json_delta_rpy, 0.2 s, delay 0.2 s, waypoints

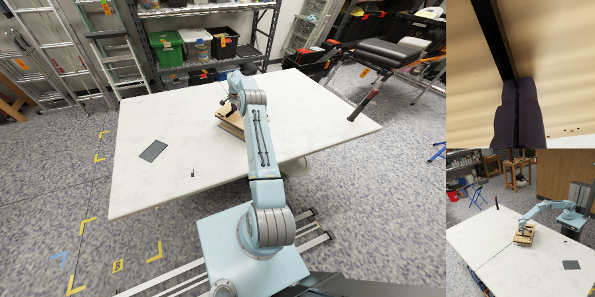R 743 -174 112, 1 0 -100, 86 51 1, 1. Base. Camera 11 159 708, 59 -21 -78, -34 -94 0

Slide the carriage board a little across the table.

{"arm": {"position": {"x": -2.4, "y": -1.6, "z": 0.2}, "rotation": {"roll": -0.4, "pitch": 0.2, "yaw": -0.4}, "grip": 0.00}, "base": {"forward": 0.0, "left": -0.6, "turn_left": 0.0}}
